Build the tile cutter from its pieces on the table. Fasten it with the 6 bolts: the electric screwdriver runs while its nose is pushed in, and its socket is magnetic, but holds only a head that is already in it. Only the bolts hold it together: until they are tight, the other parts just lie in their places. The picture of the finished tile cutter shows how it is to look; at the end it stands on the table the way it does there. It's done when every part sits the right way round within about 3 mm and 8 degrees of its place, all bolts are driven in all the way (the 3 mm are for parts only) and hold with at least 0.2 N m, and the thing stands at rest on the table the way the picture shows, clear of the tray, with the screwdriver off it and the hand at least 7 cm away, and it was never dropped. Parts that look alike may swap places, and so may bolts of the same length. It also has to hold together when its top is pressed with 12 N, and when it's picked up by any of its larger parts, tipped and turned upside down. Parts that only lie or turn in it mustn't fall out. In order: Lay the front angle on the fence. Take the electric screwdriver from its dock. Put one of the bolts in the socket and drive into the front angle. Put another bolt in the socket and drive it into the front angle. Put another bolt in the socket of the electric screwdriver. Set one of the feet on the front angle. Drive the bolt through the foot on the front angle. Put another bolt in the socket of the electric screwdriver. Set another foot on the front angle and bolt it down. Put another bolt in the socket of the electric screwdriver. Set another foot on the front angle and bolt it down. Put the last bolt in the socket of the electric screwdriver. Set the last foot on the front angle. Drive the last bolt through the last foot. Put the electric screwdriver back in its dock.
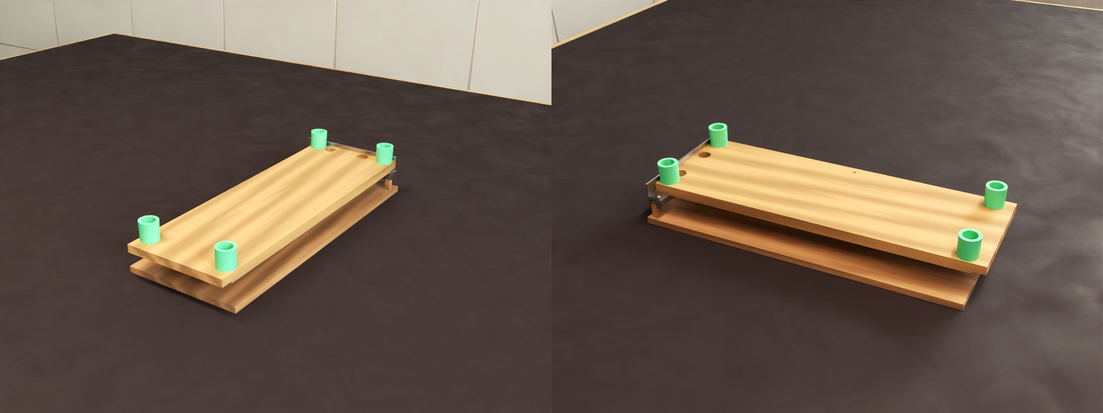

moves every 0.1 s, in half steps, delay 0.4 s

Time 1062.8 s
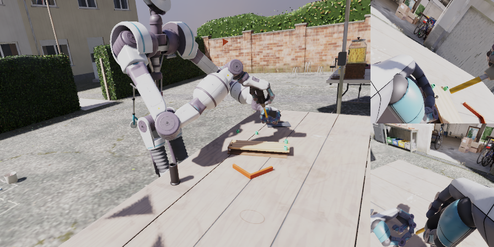C518 R597582575520592532589496455024t522536653i533579653m508583653e471588523 L608619586453538421414499551000t524450632i528434635m509445582e557563734

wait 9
Ri499492498
hold
hold
hold
hold
hold
hold
hold
Lt500497499
hold
hold
hold
hold
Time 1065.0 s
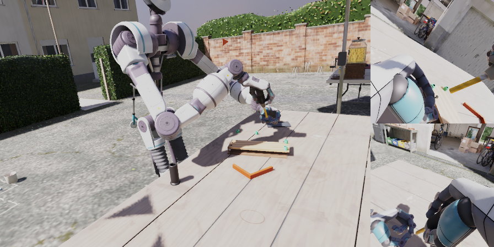C518 R597582575520592532589496455024t522536653i534579653m508583653e470588523 L608619586453538421414499550000t524450632i528434635m509445582e557563735

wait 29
Lm500500501
hold
hold
Lm500500501
hold
hold
hold
hold
hold
hold
hold
hold
hold
hold
hold
hold
hold
hold
hold
hold
hold
hold
hold
hold
hold
hold
hold
hold
Ri498491497
hold
hold
hold
Lt501497499
hold
hold
hold
hold
hold
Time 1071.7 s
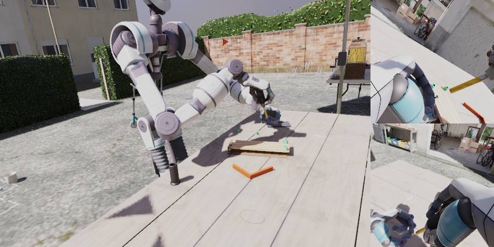C518 R597582575520592532589496455024t522536653i533579653m508583653e470588523 L608619586453538421414499550000t524450633i528434635m509445583e557563735

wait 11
R501502504498502499500
R503508511496502499500
R504514518496502499500
R503516519495502496500
R502514517
R501510511
R501506504 L500498500
hold
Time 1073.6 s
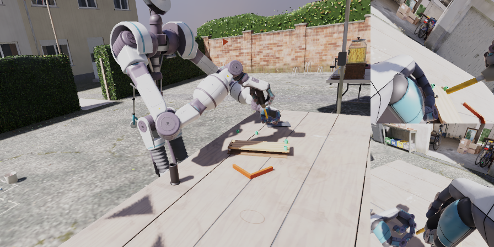C518 R598584577521593530588495454024t522536653i533579653m508583653e471589524 L608619586453538421414499550000t524450633i528434635m509445583e557563735

hold
hold
hold
hold
hold
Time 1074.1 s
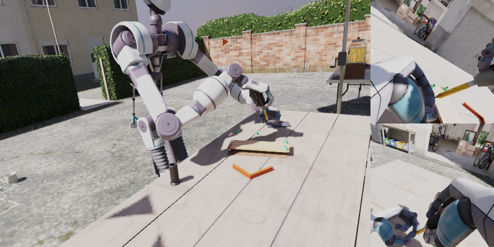C518 R598587579523593529588493453024t522536653i533579653m508583653e470590526 L608619586453538421414499550000t524450633i528434635m509445583e557563735

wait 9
R501498498
R501500498
hold
R500500500
R500502500
R501502502
R501504502
R501504502
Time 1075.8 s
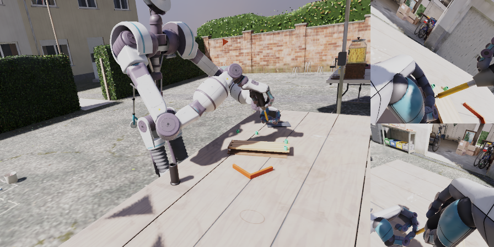C518 R598588579523593529588493453024t522536653i533579653m508583653e470590526 L608619586453538421414499550000t524450633i528434635m509445583e557563735

R501506502i499492498 Li500502499
R502506501 Lt501497498
R504508501
R503508503
R503508505
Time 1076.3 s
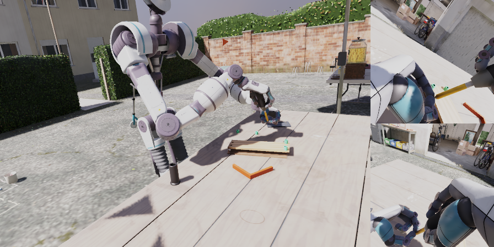C518 R599589579523593529588493453024t522536653i533579653m508583653e470590527 L608619586453538421414498550000t524449633i528434635m509445583e557563735

R501508502 Li501503499
R501506502 Lt503496498i501504499m500499498
Li501504498m500499497
R499504502 Lt502497498
Li500503499m500500499
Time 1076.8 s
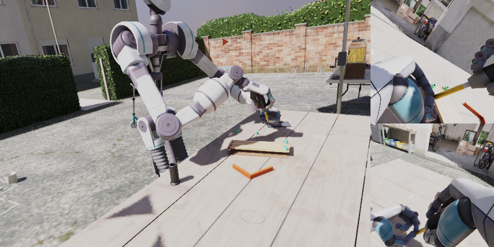C518 R600590580523593529588493453024t522536653i534579653m508582653e470591527 L608619586453538421414498550000t523449632i528433635m509445583e557563735

R498504499 Li500502499m500501501
R499504498 Lt503497499m500501502
R501504498
R504504499 Lm500500502
R500498500
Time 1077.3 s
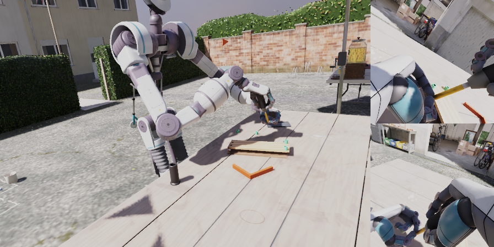C518 R600591580523593529588493453024t522536653i534579653m508582652e470591528 L608619586453538421414498550000t522449632i528434635m509444580e557563735

R496492499
R496492499 Li500504498
Lt503497498i501504498m500500499
Lt503496498m500499497
Lt502497498
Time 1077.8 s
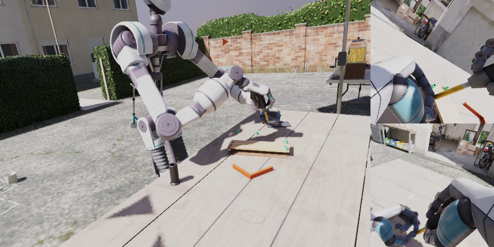C518 R599590580523593529588493453024t522536653i534579653m508583652e470591527 L608619586453538421414498550000t523449633i528433635m509445583e557563735

Lt502498498i500502499m500500499
Lt502497498i500503499
hold
Li500502499
L500500500t502498499
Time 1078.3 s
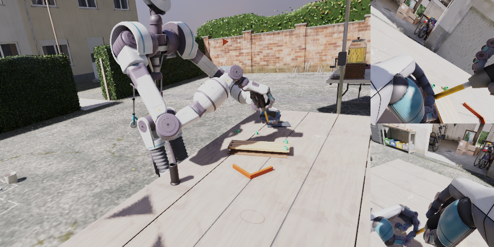C518 R599590579523593529588493453024t522536653i534579653m508583652e470591527 L608619586453538421414499550000t523449633i528434635m509444581e557563735

Li500501499m500500501
L502502501m500500502
L501506502
L501508502i500501500m500500502
L501510502t501499500m500500502
L505514504
L505518504m500500502
L505516504t500499499
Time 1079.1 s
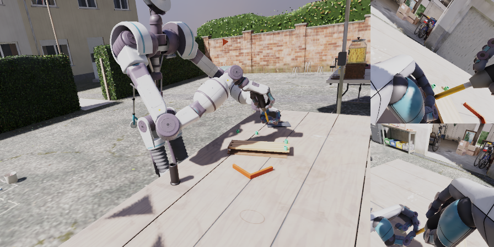C518 R599590580523593529588493453024t522536653i534579653m508583653e470591527 L609619586453538421414499550000t524450633i528433635m509445583e556563734

L504514501
L502508501
R498498499t501525492
Ri498491497
hold
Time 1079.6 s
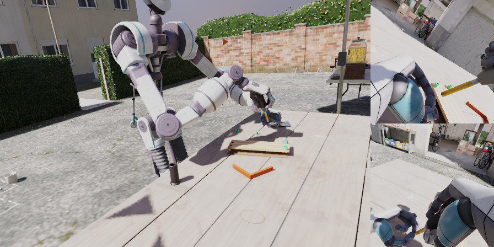C518 R599590580523593529588493453024t522536653i534579653m508583653e470591527 L610623587453538421414498550000t525450633i528433636m509445585e555566733

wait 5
Li500502499
hold
hold
Li500501499
hold
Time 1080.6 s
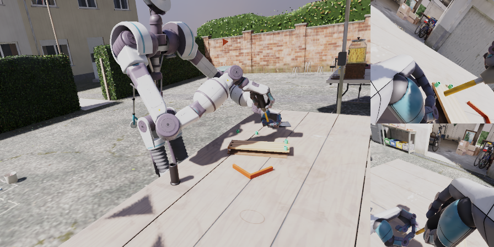C518 R599590579523593529588493453024t522536653i533579653m508582652e470591527 L610624587453538421414499550000t525450633i528434636m509445585e554567732

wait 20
Lt499499500
hold
Li500502499
hold
hold
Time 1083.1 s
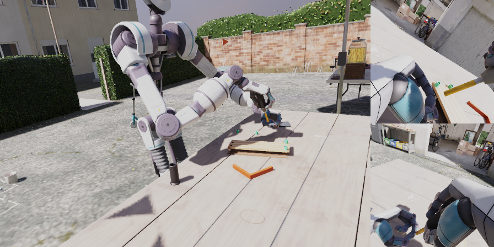C518 R599590579523593529588493453024t522536653i533579653m508582652e470591527 L610624587453538421414499550000t525450633i528434635m509445586e554567732

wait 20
Lt501499499
hold
hold
hold
hold
hold
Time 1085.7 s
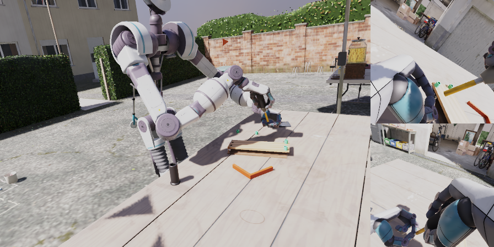C518 R599590579523593529588493453024t522536653i533579653m508582652e470591527 L610624587453538421414499550000t524450633i528434635m509445586e554567732

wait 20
Rm500485494
hold
Lt500499500
hold
hold
hold
hold
hold
hold
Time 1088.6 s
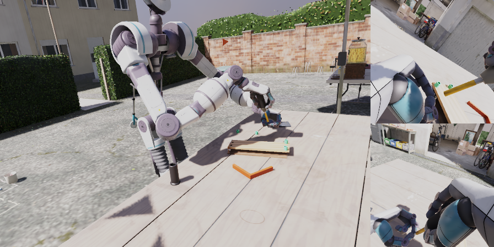C518 R599590579523593529588493453024t522536653i533579653m508583653e470591527 L610624587453538421414499550000t524450633i528434635m509445586e554567732

R498496499 L504496507
R499492498 L510488524501502498500
R497488495 L520484541505504495500
R497486495 L531484554515508490500
R495486495 L537488562523512484500
R495486495502500501500 L539488562526514480500
R496488493e501494488 L537490562529514479500e549406524
R496488493 L533492561529514477500
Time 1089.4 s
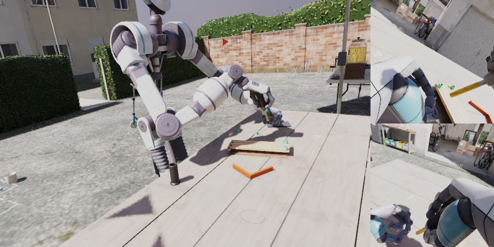C518 R599588579523593529588493453024t522536653i533579653m508583653e470590527 L614622595452544424415499553000t524450633i528434635m509445586e557560737

R496486493 L533492563527514476500
R495486495 L531496562527516476500
R497486495502500501500 L533496563528516474500
R498488493 L533496561526514474500
R496488493 L533498561526514474500
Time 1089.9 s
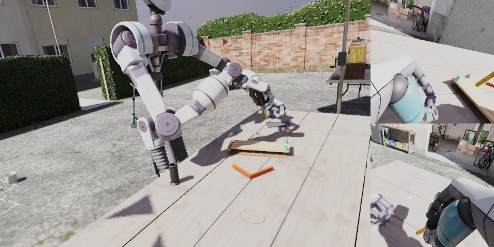C518 R598586577523593530588494453024t522536653i533579653m508583653e470589525 L623621610455568442422501562000t524450633i528434635m509445586e567542742

R495486495 L534498559524516473500
R497486495502498501500 L534502559524516471500
R497486495 L532516558522514471500
R497486495 L530534558521514470500
R497488495 L527556561521514470500t500498499
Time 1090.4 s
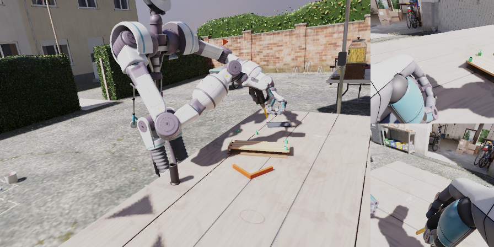C518 R597583576522592531588494453024t522536653i533579653m508583653e470589524 L633621628468589466431503573000t524450633i528434635m509445586e571526746

R497490495 L524568556520512472500e501508496
R497490495 L519574545514510479500
R495488495502500501500 L515566527508506486500
R495490495 L505556514506502493500
R497490495 L503534503
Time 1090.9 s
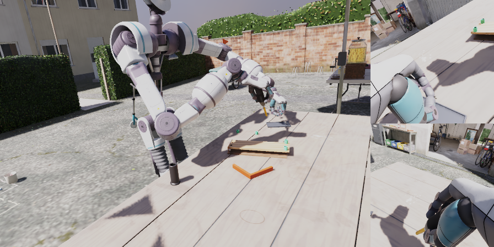C518 R596580575522592532589495454024t522536653i533579653m508583653e470588523 L641631645491599488443505582000t524450633i528435635m509445586e571521748

L501516498501500498500
L500504500
hold
hold
hold
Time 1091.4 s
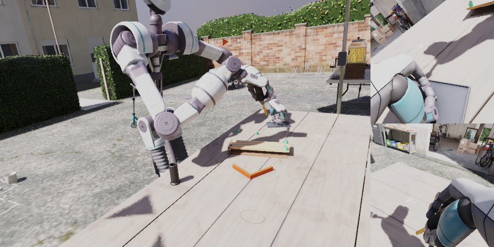C518 R595578573522592533589495454024t522536653i533579653m508583653e470587522 L645645650499600494447505584000t524450633i528435635m509445586e570528746

hold
L502502501
L501504502
L500506500
L500506500
hold
L498506501
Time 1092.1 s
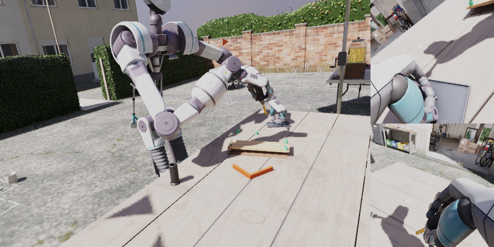C518 R595578573522592533589495454024t522536653i533579653m508583653e470587522 L645645650499600494447505584000t524450633i528435635m509445586e570529745

L498506501
L500498500i500501500
L500498500
hold
hold
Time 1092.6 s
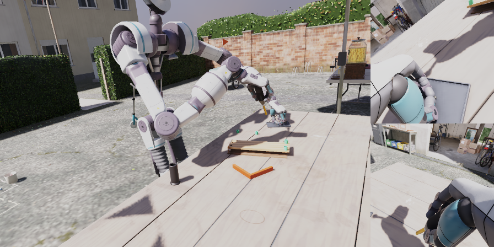C518 R595578573522592533589495454024t522536653i533579653m508583653e470587522 L645646650499600494447505584000t524450633i528434635m509445586e570530745

hold
hold
hold
Lt500499500
Lt500499500i500501500
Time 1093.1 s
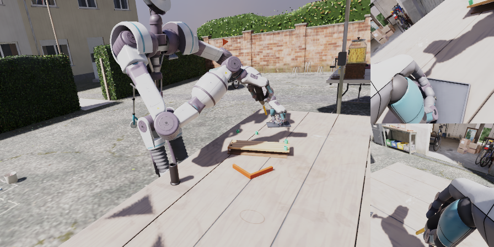C518 R595578573522592533589495454024t522536653i533579653m508583653e470587522 L645646650499600494447505584000t524450633i528434635m509445586e570530745

L498500499500502500500t500501500i500499500
hold
L500500500t500502500i500498500
Lt500502500i500498500
Lt500506500i499494500m500500502
Li499494500m500500505
Lm499500506
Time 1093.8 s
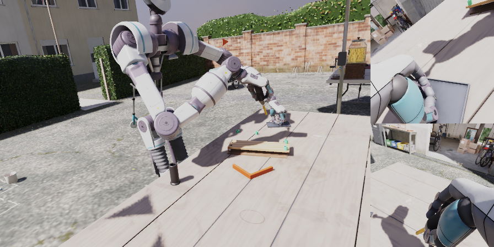C518 R595578573522592533589495454024t522536653i533579653m508583653e470587522 L645646650499600494447505585000t523451633i528433635m509445586e570530745

Lt501501500
Lt501502500i500498500
Lm500500501
L501492502m500500501
L507478506
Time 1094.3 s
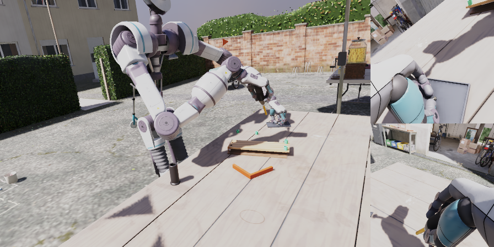C518 R595578573522592533589495454024t522536653i533579653m508583653e470587522 L645646650499600494447505585000t523457633i527427635m509445591e570530745

L512468509
L512468508
L511476505
hold
hold
hold
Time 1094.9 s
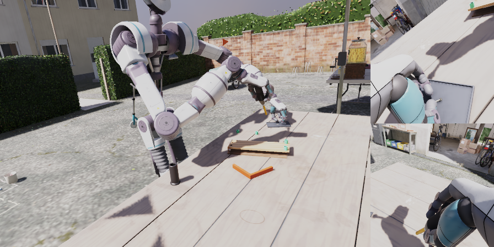C518 R595578573522592533589495454024t522536653i533579653m508583653e470587522 L646641652499600494447505585002t524458633i527425635m508445592e570527746

hold
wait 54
L496504499i500501500
L491516494
Rt502526491 L488528491500498500500t500499500
L490530491t500499500
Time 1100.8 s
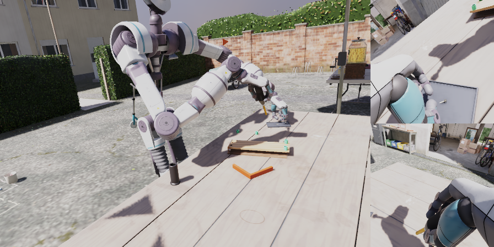C518 R595578573522592533589495454024t522536653i533579653m508583653e470587522 L647639652499600494447505585002t524458633i527425635m508445592e571525747

L493522496
L496510499
hold
L500500500
hold
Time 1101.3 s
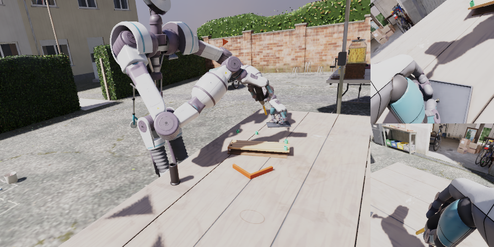C518 R595578573522592533589495454024t522536653i533579653m508583653e470587522 L645645650499600494447505584001t524458633i527426635m508445592e570529745

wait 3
L500502500
hold
L498502499
L500502500
L500502500
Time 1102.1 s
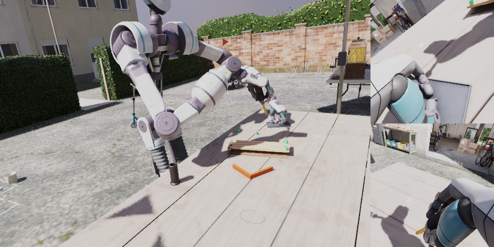C518 R595578573522592533589495454024t522536653i533579653m508583653e470587522 L645646650499600494447505584001t524457633i527426635m508445592e570530745

hold
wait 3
Le491514502
hold
hold
Lt500501501
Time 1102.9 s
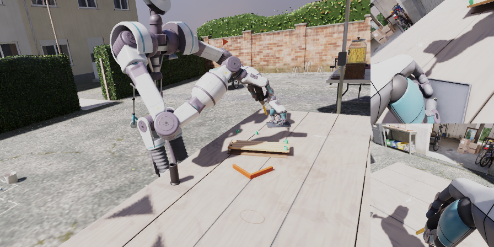C518 R595578573522592533589495454024t522536653i533579653m508583653e470587522 L645646650499600494447505584001t524457633i527426635m508445592e570530745

hold
hold
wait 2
Lt499501501
hold
hold
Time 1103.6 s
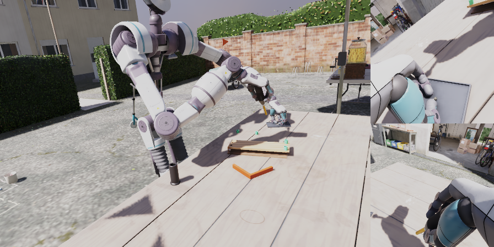C518 R595578573522592533589495454024t522536653i533579653m508583653e470587522 L645646650499600494447505584001t524457633i527426635m508445592e569532745

hold
hold
Rt501525492
hold
hold
hold
hold
hold
hold
Lt500502500
hold
hold
hold
hold
hold
Rm501485494 Lt500500501
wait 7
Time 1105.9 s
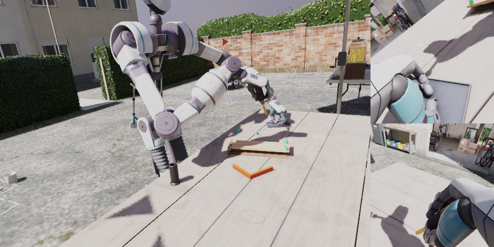C518 R595578573522592533589495454024t522536653i533579653m509583653e470587522 L645646650499600494447505584002t524458633i527426635m508445592e569532745

hold
Lt500499500
L499502502
L501502504
Rt502526491
Lt500499500i500501500
Lt500501500
Lt500498499i500502499m500500499
L500502500t500496498i500504498m500501496
Li501505498
Lt501496499m500500496
Lm500500496
Lt500498500i500502500m500500496
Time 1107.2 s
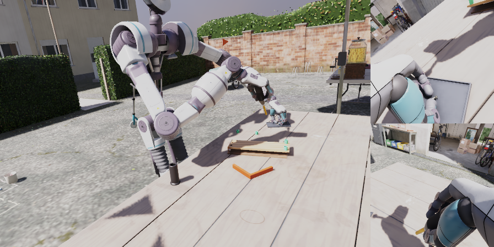C518 R595578573522592533589495454024t522536653i533579653m509583653e470587522 L645646651499600494447505584000t524456632i527427635m508445592e569532745

Lt500498500i500502500m500500496
Lt500498500i500502500m500500496
Lt500497500i500502500m500500496
Li500503499m500500496
Lt500499500i500501500m500500496
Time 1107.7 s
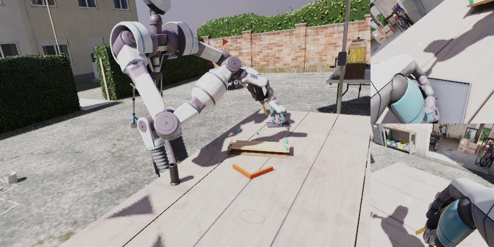C518 R595578573522592533589495454024t522536653i533579653m509583653e470587522 L645646651499600494447505584000t525451631i528432634m508446585e569532745

Rm499485494 Lt500501501i500499501m500499500
Lt500499500i500501500m500500504
L500502500t500497499i501503499m500500503
Lt500496498m500499500
Li500504498m500499498
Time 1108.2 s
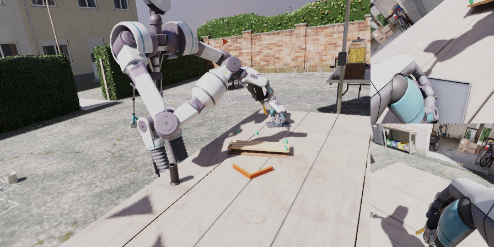C518 R595578573522592533589495454024t522536653i533579653m509583653e470587522 L645646651499600494447505584000t525451632i528433634m508446579e569532745

Lt500498499i500502499m500499498
L500502500m501500500
Lm500500502
Lm500501502
Lm500501502
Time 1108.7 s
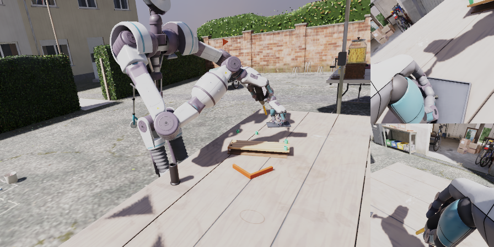C518 R595578573522592533589495454024t522536653i533579653m508583653e470587522 L645646651499600494447505584000t524450632i528434634m508445581e569532745

hold
Lm500500501
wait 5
Le478530504
hold
hold
hold
hold
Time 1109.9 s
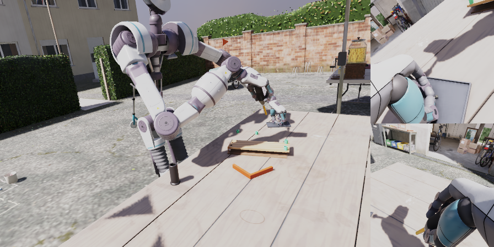C518 R595578573522592533589495454024t522536653i533579653m508583653e470587522 L645647651499600494447505584000t524450632i528434634m509445583e569532745

hold
hold
hold
hold
hold
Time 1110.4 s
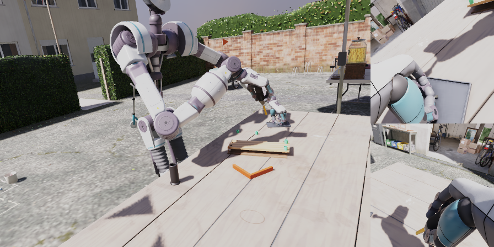C518 R595578573522592533589495454024t522536653i533579653m508583653e470587522 L645647651499600494447505584000t524450632i528434634m509445583e566536746

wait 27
L498500499
L498498499
L500496500m500500499
L502492501t501499500i500501500
L500488500m500500498
L500486500
L500486500t500498499i500502499
L501488498
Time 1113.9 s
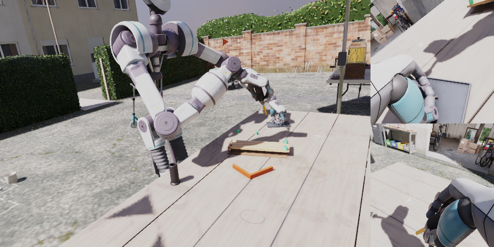C518 R595578573522592533589495454024t522536653i533579653m508583653e470587522 L645646651499600494447505584000t524450632i528434634m509445583e566535746

hold
L498498499
hold
hold
hold
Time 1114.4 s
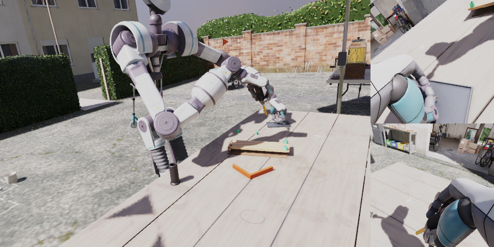C518 R595578573522592533589495454024t522536653i533579653m508583653e470587522 L645643650499600494447505584000t525450632i528434635m509445581e567533747

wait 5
L500498500
L500486500
L499468498499500502500
L490458483494496507500
L477458463486494515500
L468466450480492519500
L468474444477488523500
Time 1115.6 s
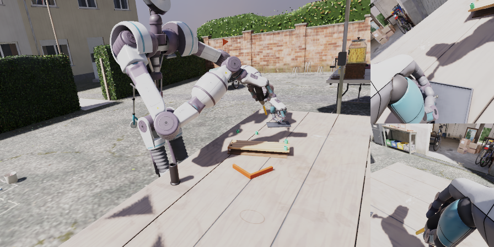C518 R596578573522592533589495454024t522536653i533579653m508583653e470587522 L645641650499600494447505584000t524450632i528434635m509445581e567532747

L466482441476488527500
L463484438476488527500
L462486436477488525500
L462484434475488524500
L462486436474488526500e489540489
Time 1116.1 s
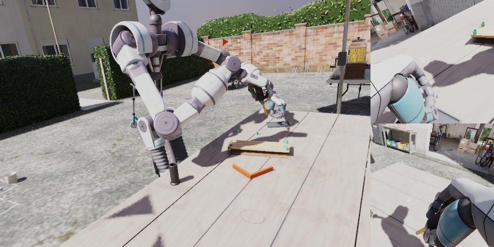C518 R595578573522592533589495454024t522536653i533579653m508583653e470587522 L638631638485596478439508579000t524450632i528434635m509445581e567530748

L462486436474488526500
L466486435477488525500
L464492434477488525500
L464490434475488524500
L461490438474488526500
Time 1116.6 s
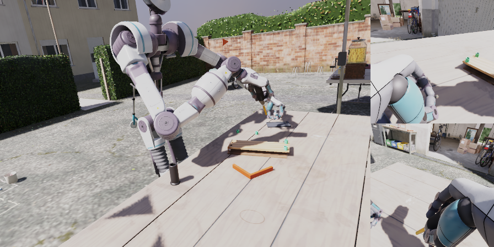C518 R595578573522592533589495454024t522536653i533579653m508583653e470587522 L627627620467583455429509570000t524450632i528434635m509445581e564539746

L463486438477488525500
L462486436477488525500e477550479
R501506502 L464488441477488523500
R507514506 L467490447480488521500
R508516508500498500500 L476490460483492516500
